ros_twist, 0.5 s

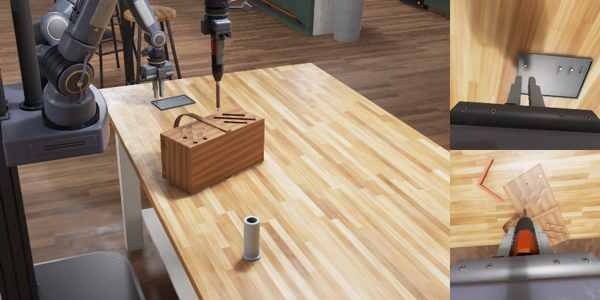R 497 -158 1101, 0 0 -100, 0 -100 0, 32. L 439 371 807, 1 0 -100, 98 19 1, 11. Base. Camera -83 -1859 1673, 30 85 -44, 94 -34 -1

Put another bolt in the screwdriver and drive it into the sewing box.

right_twist: {linear: {x: 0.000, y: 0.000, z: 0.001}, angular: {x: 0.00, y: 0.00, z: 0.00}}
right_gripper: {position: 0.001}
left_twist: {linear: {x: -0.001, y: 0.012, z: -0.011}, angular: {x: 0.00, y: 0.00, z: -0.01}}
left_gripper: {position: 0.011}
cmd_vel: {linear: {x: 0.000, y: 0.000}, angular: {z: 0.000}}
